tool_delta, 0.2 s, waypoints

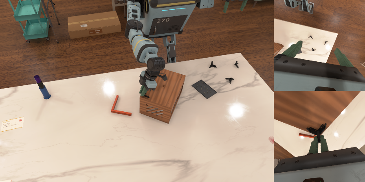R 23 889 739, -32 94 -12, 35 0 -94, 9. L 629 682 1277, 0 100 0, 98 0 20, 110. Base. Camera 1082, -1 76 65, 100 1 0

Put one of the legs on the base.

R502500503500500500497 L500500500 B500500500
